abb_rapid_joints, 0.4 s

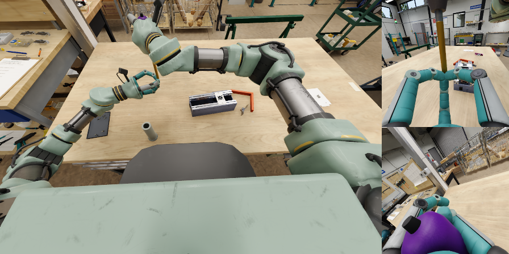R joints 84 8 -83 105 25 -80 -102, 612 157 363, 87 50 -5, 18 -40 -90, 10, tips 0 0 136, -14 -8 56, 18 -12 84. L joints 33 47 -40 101 -54 36 -150, 545 113 190, 40 -91 2, -82 -35 45, 0, tips 0 6 132, 4 -5 133, -6 -6 133. Torso joints 315. Base. Camera 92 -1 572, 49 -3 -87, -5 -100 0
T_ROB_R: MoveAbsJ [84.1,8.2,-83.3,105.3,24.6,-79.7,-102.3], vmax, fine, tool0;
T_ROB_R: g_MoveTo 9.5;
T_ROB_R: Set_thumb [0.0,-0.4,136.4];
T_ROB_R: Set_index [-13.6,-8.1,56.4];
T_ROB_R: Set_middle [18.3,-12.3,83.9];
T_ROB_L: MoveAbsJ [33.3,46.6,-40.4,100.8,-54.2,36.3,-150.2], vmax, fine, tool0;
T_ROB_L: g_MoveTo 0.0;
T_ROB_L: Set_thumb [0.0,6.4,132.4];
T_ROB_L: Set_index [4.5,-4.8,133.0];
T_ROB_L: Set_middle [-5.7,-6.3,132.5];
Set_torso [314.7];
Set_base [0.0,0.0,0.0];

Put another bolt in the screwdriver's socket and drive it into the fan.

T_ROB_R: MoveAbsJ [83.7,8.4,-83.6,105.6,23.3,-79.5,-102.2], vmax, fine, tool0;
T_ROB_R: g_MoveTo 0.0;
T_ROB_R: Set_thumb [-1.0,2.3,135.3];
T_ROB_R: Set_index [14.4,12.9,20.4];
T_ROB_R: Set_middle [-21.0,0.5,21.7];
T_ROB_L: MoveAbsJ [33.3,46.7,-40.4,101.0,-54.1,36.2,-149.9], vmax, fine, tool0;
T_ROB_L: g_MoveTo 0.1;
T_ROB_L: Set_thumb [0.0,3.4,130.4];
T_ROB_L: Set_index [1.5,-1.0,129.0];
T_ROB_L: Set_middle [-1.6,-1.1,129.4];
Set_base [0.1,-0.2,0.0];
